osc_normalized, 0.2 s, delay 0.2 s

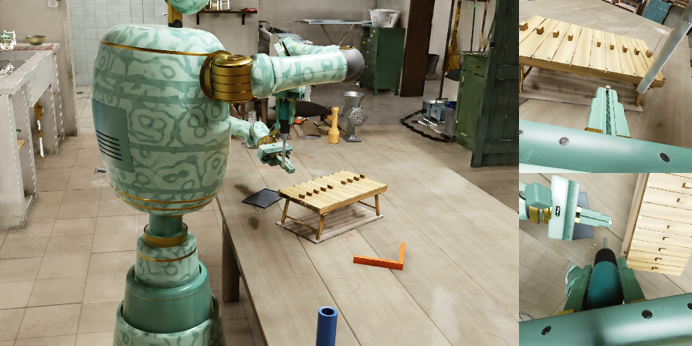R 416 -58 1069, 0 0 -100, 35 -94 0, 31. L 454 -53 893, -12 -93 -34, -99 12 2, 2. Base. Camera -815 -1275 1507, 64 69 -34, 74 -67 2

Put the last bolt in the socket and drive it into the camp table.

[0.029, 0.033, -0.024, -0.003, -0.001, -0.044, 1.00, -0.005, 0.037, -0.041, -0.045, 0.001, -0.009, 0.94, 0.000, 0.000, 0.000]
